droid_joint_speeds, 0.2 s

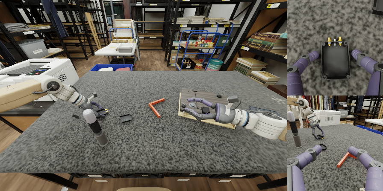R joints 40 81 -55 125 -1 17 161, 421 -202 960, 50 86 -10, 86 -51 0, 52, tips 0 -35 146, 0 34 146. L joints 89 43 -92 69 -58 15 149, 543 275 778, 25 -43 -87, -87 -49 0, 66, tips 0 41 146, 0 -41 147. Torso joints 377. Base. Head 0 39. Camera 121 -1 1257, 78 0 -63, 0 -100 0

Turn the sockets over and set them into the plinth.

[0.00, 0.00, 0.00, 0.00, 0.00, 0.00, 0.00, 0.59, 0.000, 0.000, 0.000, 0.000, 0.000, 0.000, 0.00, 0.00, 0.00, 0.00, 0.00, 0.00, 0.00, 0.56, 0.000, -0.024, 0.000, 0.000, 0.024, 0.000, 0.000, 0.000, 0.000, 0.00, 0.00, 0.00]
